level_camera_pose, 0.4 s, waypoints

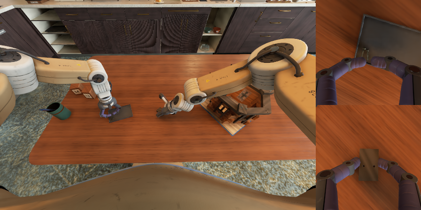R 21 555 338, -35 87 35, 71 0 71, 27, tips 0 -21 145, 0 22 146. L -280 565 316, -12 99 -8, 80 14 59, 7, tips 0 12 130, 0 -11 131. Base. Head 0 55. Camera 597, 0 82 57, 100 0 0
R505639334465587535571500571027t500500500i500500500 L430641329488599492580514559007t500500500i500500500 B500500500 E500500

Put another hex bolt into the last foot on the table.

R505641334465587535571500571012t500525489i500461479
